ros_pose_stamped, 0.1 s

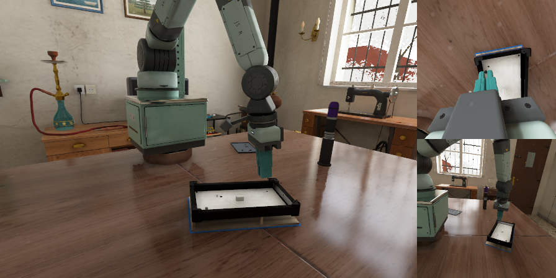R 441 82 82, 6 12 -99, 90 -43 0, 6. Camera 793 -322 307, -81 53 -27, 54 84 2
pose: {position: {x: 0.4413, y: 0.0816, z: 0.0824}, orientation: {x: -0.844, y: -0.532, z: -0.056, w: 0.036}}
gripper: {position: 0.0061}

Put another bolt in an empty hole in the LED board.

pose: {position: {x: 0.4467, y: 0.0770, z: 0.0696}, orientation: {x: -0.845, y: -0.529, z: -0.062, w: 0.040}}
gripper: {position: 0.0043}
